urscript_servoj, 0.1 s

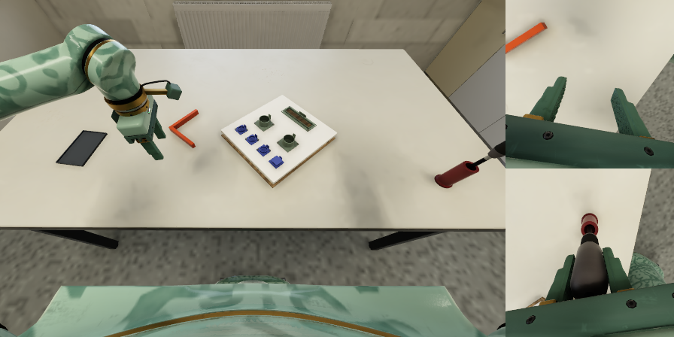R joints 141 81 -125 78 -124 117 -149, 442 -602 227, 0 -1 -100, -97 -26 0, 34. L joints 93 53 -83 113 -132 114 -58, 470 239 149, 0 1 -100, -99 -16 0, 60. Torso joints 255. Base. Head 0 58. Camera 170 0 515, 53 0 -85, 0 -100 0
servoj([2.4576, 1.4110, -2.1841, 1.3533, -2.1710, 2.0379, -2.6030]) # right
rq_move(176) # right
servoj([1.6263, 0.9229, -1.4453, 1.9740, -2.2972, 1.9829, -1.0136]) # left
rq_move(117) # left
set_torso([0.255])
set_base([0.000, 0.000, 0.0000])
set_head([0.0002, 1.0129])

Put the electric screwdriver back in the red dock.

servoj([2.3937, 1.4288, -2.1771, 1.3716, -2.1293, 1.9490, -2.5508]) # right
rq_move(255) # right
servoj([1.6258, 0.9240, -1.4452, 1.9747, -2.2971, 1.9823, -1.0136]) # left
